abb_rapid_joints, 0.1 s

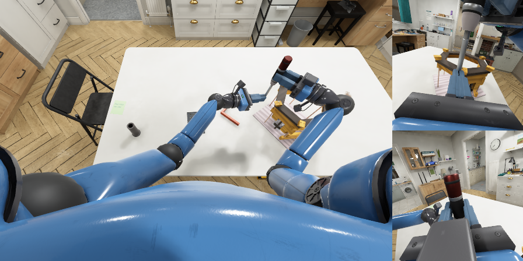R joints 40 16 104 91 -90 -60, 549 -319 375, 64 77 0, 77 -64 0, 29. L joints -35 29 62 81 -45 97, 550 -306 231, 18 -98 -10, -98 -18 0, 2. Torso joints 681. Base. Head 0 64. Camera 93 0 826, 44 0 -90, 0 -100 0
T_ROB_R: MoveAbsJ [40.1,15.9,104.3,90.6,-90.4,-59.5], vmax, fine, tool0;
T_ROB_R: g_MoveTo 29.4;
T_ROB_L: MoveAbsJ [-35.2,28.7,62.4,80.9,-44.6,97.3], vmax, fine, tool0;
T_ROB_L: g_MoveTo 1.8;
Set_torso [681.2];
Set_base [0.0,0.0,0.0];
Set_head [0.1,64.1];

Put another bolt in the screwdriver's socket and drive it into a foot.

T_ROB_R: MoveAbsJ [40.1,15.9,104.4,90.6,-90.4,-59.6], vmax, fine, tool0;
T_ROB_R: g_MoveTo 0.0;
T_ROB_L: MoveAbsJ [-35.2,28.7,62.4,80.9,-44.6,97.4], vmax, fine, tool0;
T_ROB_L: g_MoveTo 16.8;
Set_base [0.0,0.1,0.0];
Set_head [0.2,64.1];
